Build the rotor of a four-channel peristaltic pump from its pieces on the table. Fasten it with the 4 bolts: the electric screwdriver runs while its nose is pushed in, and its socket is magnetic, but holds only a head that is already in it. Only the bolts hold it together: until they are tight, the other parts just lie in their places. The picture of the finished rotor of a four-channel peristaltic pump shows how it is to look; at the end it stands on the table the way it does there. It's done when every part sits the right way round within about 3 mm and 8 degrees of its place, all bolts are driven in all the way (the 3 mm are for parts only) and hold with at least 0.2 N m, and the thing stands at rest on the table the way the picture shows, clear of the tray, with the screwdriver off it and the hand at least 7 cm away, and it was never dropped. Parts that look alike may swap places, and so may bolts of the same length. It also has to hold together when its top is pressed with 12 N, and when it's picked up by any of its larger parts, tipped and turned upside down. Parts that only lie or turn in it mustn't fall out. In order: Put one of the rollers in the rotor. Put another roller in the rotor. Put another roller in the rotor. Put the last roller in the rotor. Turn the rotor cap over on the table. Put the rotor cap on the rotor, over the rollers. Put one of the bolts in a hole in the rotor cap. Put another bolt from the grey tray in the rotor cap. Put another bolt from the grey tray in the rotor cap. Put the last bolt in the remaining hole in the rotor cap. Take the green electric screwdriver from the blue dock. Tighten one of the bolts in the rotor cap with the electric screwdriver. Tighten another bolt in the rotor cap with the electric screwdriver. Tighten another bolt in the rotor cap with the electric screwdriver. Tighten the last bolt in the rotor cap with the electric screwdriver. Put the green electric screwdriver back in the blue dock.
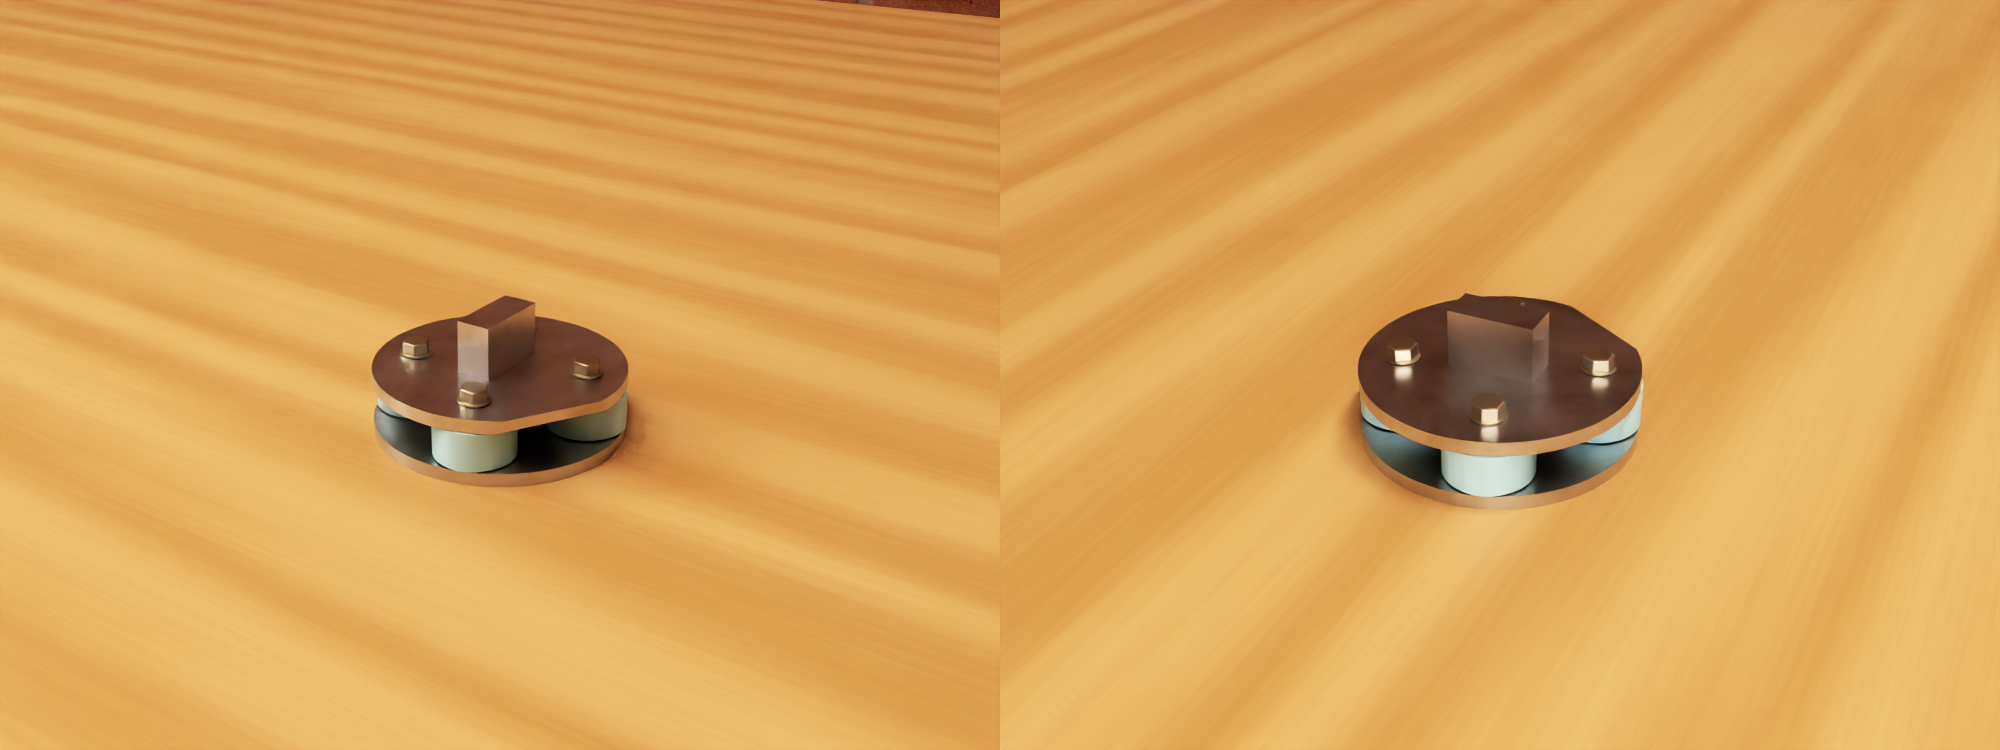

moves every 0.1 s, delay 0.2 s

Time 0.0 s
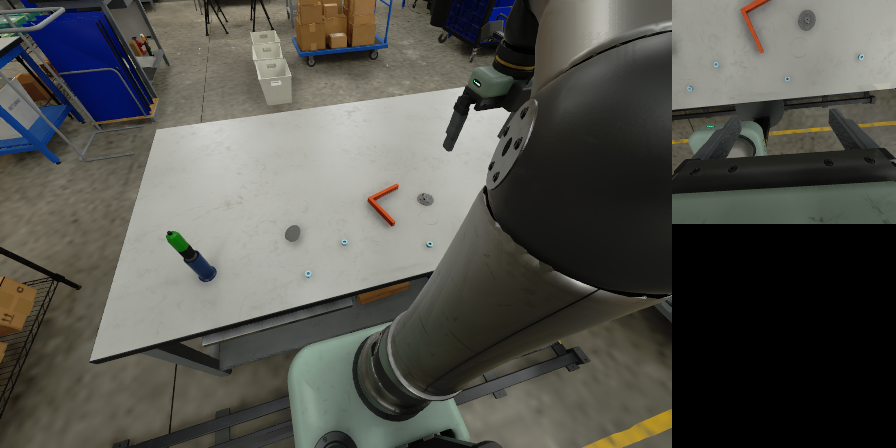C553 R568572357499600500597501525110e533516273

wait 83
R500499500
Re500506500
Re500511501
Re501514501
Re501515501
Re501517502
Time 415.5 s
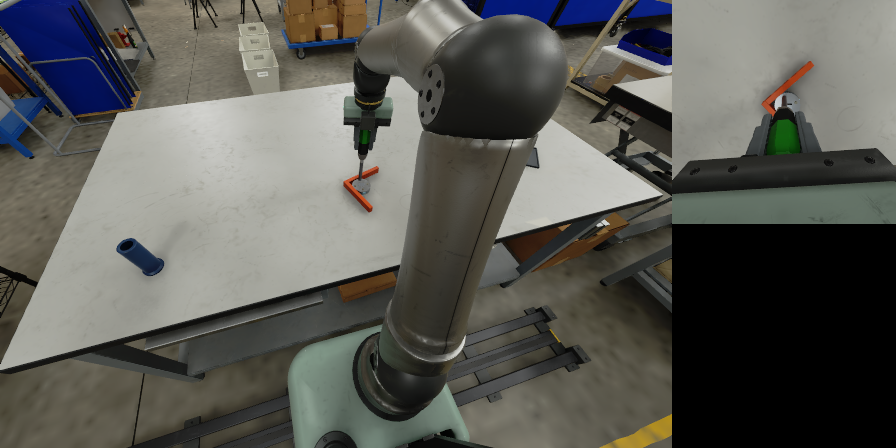C553 R519603396499600508600502495027e532522303

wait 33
R500500500
R499503500
R498508500
R497512500
R497513500
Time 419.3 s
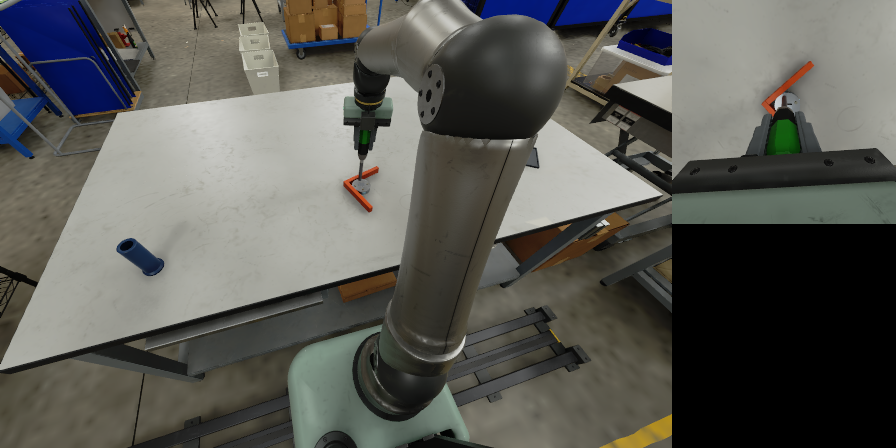C553 R519603396499600508600502495027e532522304

R497517500
R496520500
R496521500
hold
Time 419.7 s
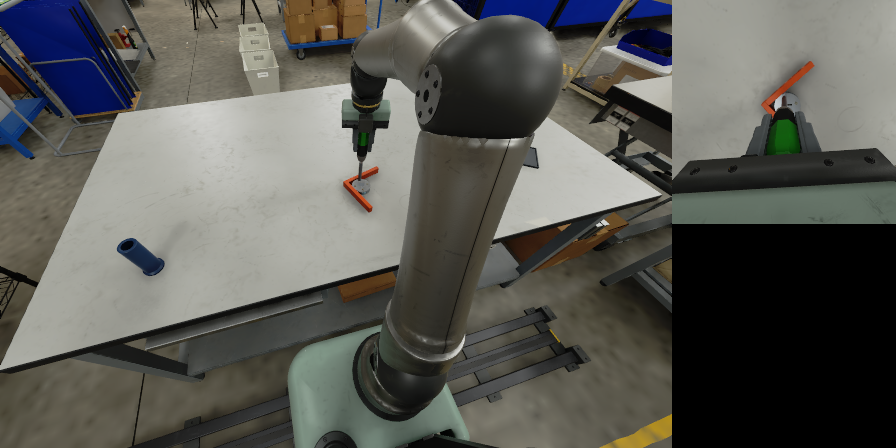C552 R519604397500600508600500495027e531522304

hold
hold
hold
hold
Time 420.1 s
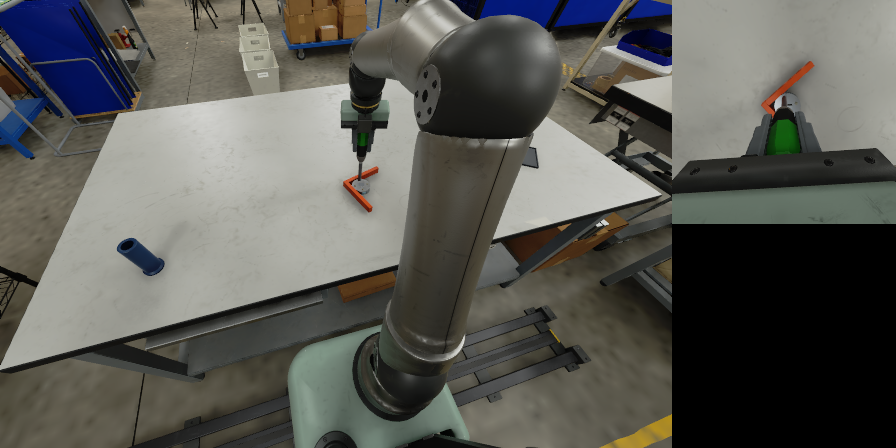C552 R518604397501600509600499495027e531522304

hold
hold
hold
hold
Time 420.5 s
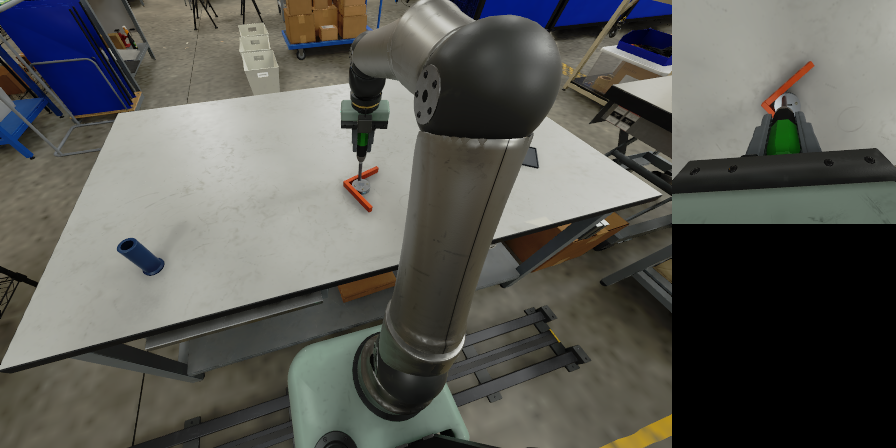C552 R518604397501600509600499495027e531522304

hold
hold
hold
hold
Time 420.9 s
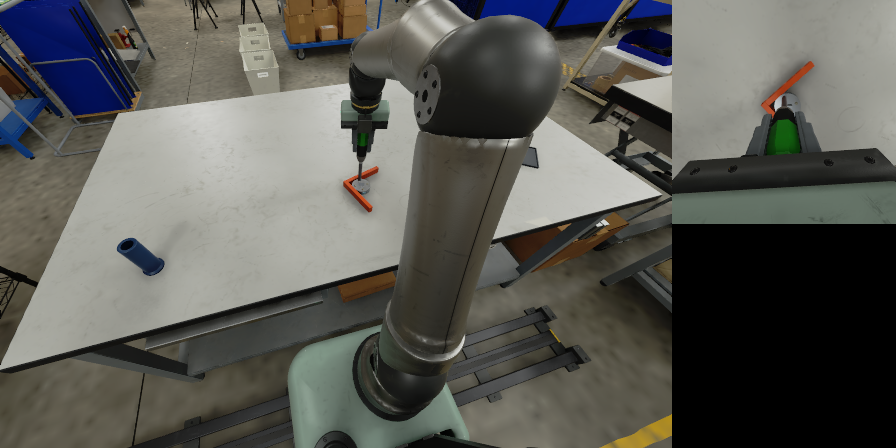C552 R518605397501600509600499495027e531522304

hold
hold
R498500501500500500500
hold
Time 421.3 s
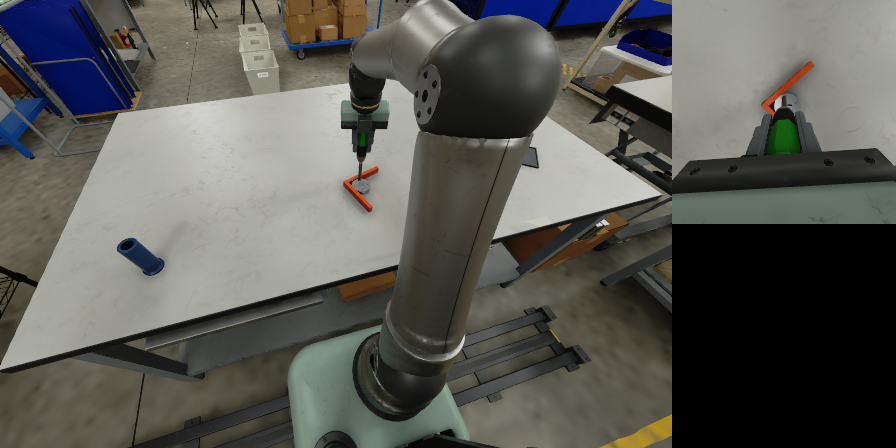C552 R519605396502600509600499496028e531522304

hold
hold
hold
hold
